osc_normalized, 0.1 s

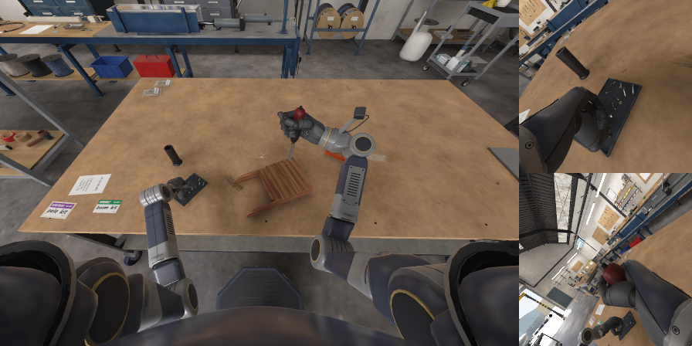R 500 -47 374, -23 97 4, 97 23 6, 0, tips 35 65 102, 20 38 68, 6 37 68, -9 32 65, -21 30 62. L 476 327 7, 3 -10 -99, -95 -32 0, 0, tips 18 -41 105, 19 -53 107, 7 -45 63, -10 -43 56, -22 -42 51. Base. Head 0 55. Camera 105 0 699, 57 0 -82, 0 -100 0

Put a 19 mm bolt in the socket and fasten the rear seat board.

[0.000, 0.000, 0.000, 0.000, 0.000, 0.000, 1.00, 0.000, 0.000, 0.000, 0.000, 0.000, 0.000, 0.000, 0.000, 0.000, 0.000, -0.002, -0.006, 0.000, 0.000, 0.000, -0.006, 0.001, -0.014, 0.000, 0.000, 0.006, 1.00, 0.000, 0.000, 0.000, 0.000, 0.000, 0.000, 0.000, 0.000, 0.000, 0.000, 0.000, 0.000, 0.000, 0.000, 0.000, 0.000, 0.000, 0.000, 0.000, 0.000]
